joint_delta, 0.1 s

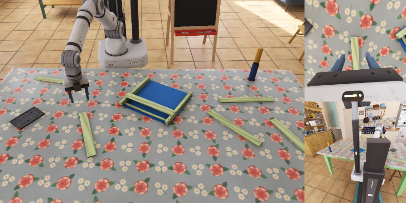R joints 16 43 71 0 66 -30, 686 -182 897, -1 -1 -100, -24 97 0, 64. Torso joints 405. Base. Camera 1680 56 1672, -76 9 -64, 12 99 0

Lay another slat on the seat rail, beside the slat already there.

R499501500500499500500
